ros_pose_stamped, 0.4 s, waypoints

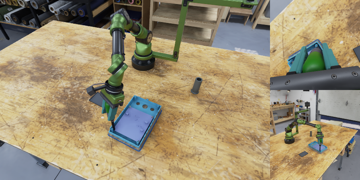R 588 44 921, 29 -16 -94, -50 -87 0, 37. Camera 924 304 1481, -65 -26 -72, -36 93 -2
pose: {position: {x: 0.5878, y: 0.0443, z: 0.9215}, orientation: {x: 0.953, y: -0.254, z: 0.162, w: 0.042}}
gripper: {position: 0.0369}

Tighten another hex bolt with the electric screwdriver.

pose: {position: {x: 0.5880, y: 0.0441, z: 0.9164}, orientation: {x: 0.952, y: -0.255, z: 0.164, w: 0.040}}
gripper: {position: 0.0275}
